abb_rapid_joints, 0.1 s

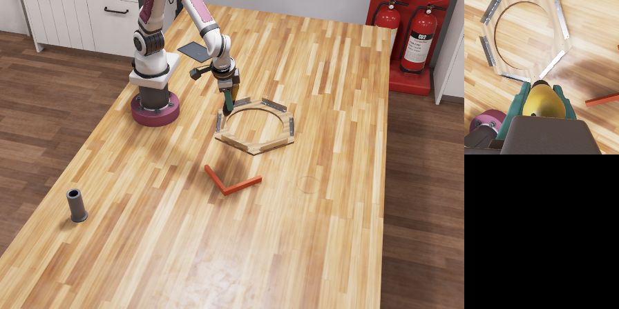R joints 37 17 108 -2 77 -83, 305 -136 203, 6 32 -94, 28 -91 -29, 31. Camera 603 -1361 1107, -17 73 -66, 97 25 2
MoveAbsJ [36.5,16.8,108.2,-2.0,76.6,-83.3], vmax, fine, tool0;
g_MoveTo 30.6;

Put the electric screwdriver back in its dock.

MoveAbsJ [44.6,13.6,110.4,-4.1,74.8,-77.3], vmax, fine, tool0;
g_MoveTo 0.0;
